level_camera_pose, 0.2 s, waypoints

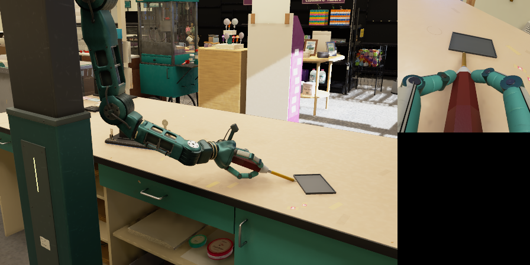R 189 488 1241, 91 40 0, -13 28 -95, 25, tips 0 -21 152, 18 11 152, -17 10 152. Base. Camera 543, 0 28 96, 100 1 0
R547622560591540500487528405025t500500500i500500500m500500500 B500500500

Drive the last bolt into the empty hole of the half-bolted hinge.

R548622560591541500487528405010t498521490i472498487m532477473
